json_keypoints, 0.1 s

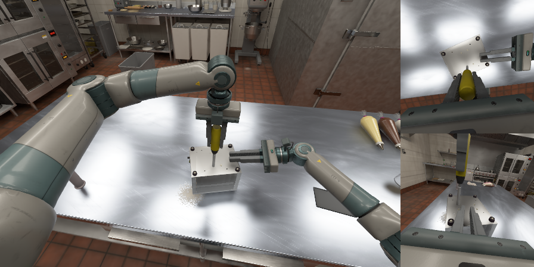R 598 -50 181, 0 97 -24, 100 0 0, 15. L 561 24 291, 0 0 -100, 0 -100 0, 32. Camera 137 11 740, 71 11 -69, 15 -99 0
{"right": {"points": [598.3, -166.0, 209.9, 580.6, -49.6, 180.9, 615.9, -49.6, 180.9]}, "left": {"points": [561.0, 24.0, 411.3, 561.2, -2.3, 291.3, 561.1, 49.8, 291.2]}}

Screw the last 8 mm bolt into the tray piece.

{"right": {"points": [598.4, -166.1, 209.7, 580.6, -49.7, 180.7, 615.9, -49.7, 180.7]}, "left": {"points": [561.3, 24.9, 404.4, 561.9, 3.6, 284.4, 561.8, 46.1, 284.4]}}
